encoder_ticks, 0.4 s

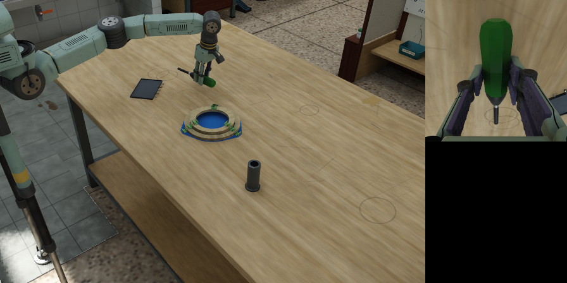R joints -12 98 94 49 86 101 46, 874 -113 61, -7 16 -98, -99 -13 5, 33. Torso joints 578. Base. Camera -43 -1311 927, 49 61 -62, 78 -63 0
1915,3165,3121,2607,3029,3194,2569,33,578,0,0,2048

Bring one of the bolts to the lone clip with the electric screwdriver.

1865,3127,3024,2625,2883,3235,2390,20,578,0,0,2048
